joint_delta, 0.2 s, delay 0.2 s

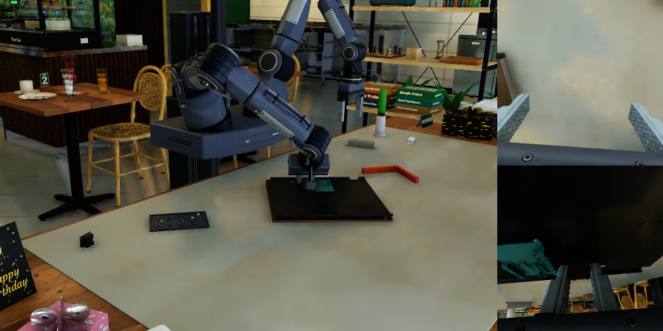R joints 26 68 32 86 -19 64 62, 409 -86 42, -50 51 -70, -72 -69 1, 22. L joints 7 10 -17 130 -27 35 -3, 301 331 152, 0 0 -100, 1 -100 0, 110. Torso joints 530. Base. Camera 1260 -1289 546, -63 71 -30, 75 67 1

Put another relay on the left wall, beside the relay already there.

R505504498504499488497478 L502501501498503502493500 B500500500
